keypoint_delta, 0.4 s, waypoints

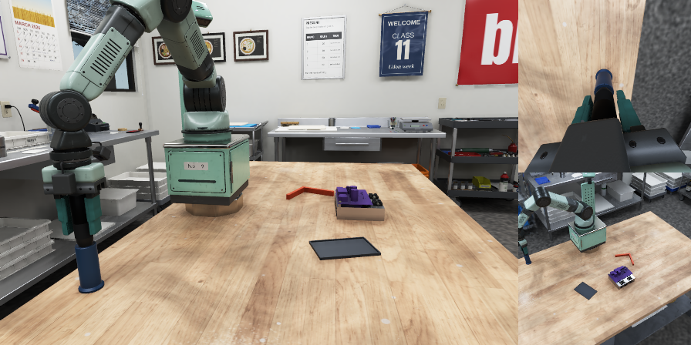R -351 242 627, 0 100 0, -100 0 2, 41. Camera 372, 0 22 98, 100 2 0

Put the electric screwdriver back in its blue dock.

R502496500507501499490501499
